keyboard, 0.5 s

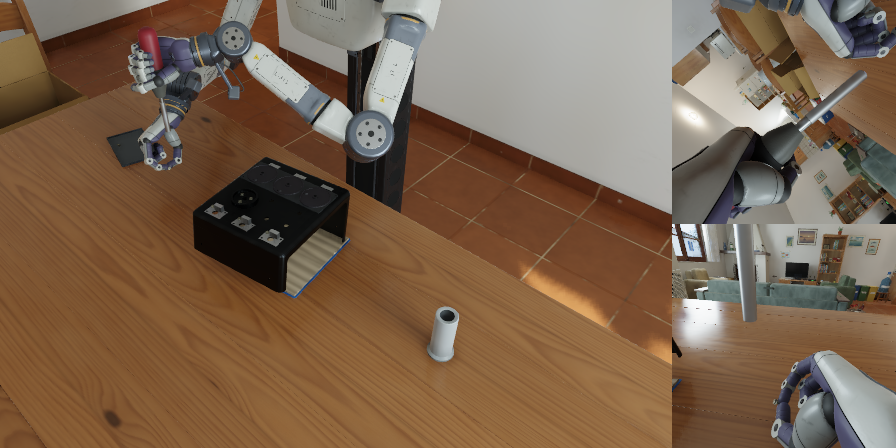R -388 788 1069, 25 80 -55, -78 -17 -60, 0, tips 18 38 106, 21 51 108, 7 45 62, -10 43 56, -22 42 51. L -402 533 1014, -67 7 -74, 72 -17 -67, 0, tips 37 -65 102, 20 -35 73, 6 -33 72, -8 -28 69, -21 -28 67. Base. Camera 1611, 0 66 75, 100 0 0

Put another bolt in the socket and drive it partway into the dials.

R> d11 r39 s4 k23 q1 l18
